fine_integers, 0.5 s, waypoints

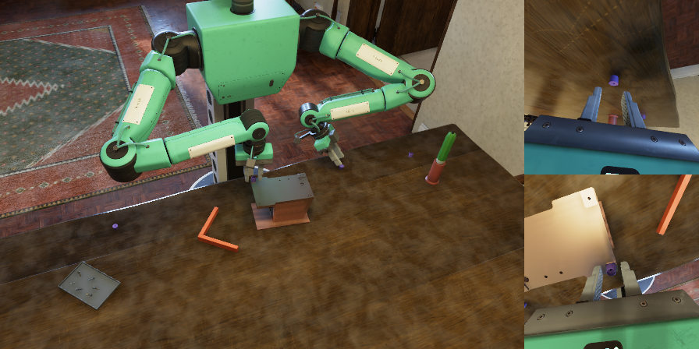R 421 -95 140, 0 0 -100, -26 -97 0, 30. L 353 264 48, 39 48 -79, -78 63 0, 33. Camera 1303 -425 1096, -65 27 -71, 36 93 2
42092,-9469,14048,31114,-4139,-1,2986,35269,26385,4780,-10842,22689,3706,3251

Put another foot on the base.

41184,-15497,16667,29974,-6230,318,2986,35532,26964,3260,-10839,22686,3718,3251
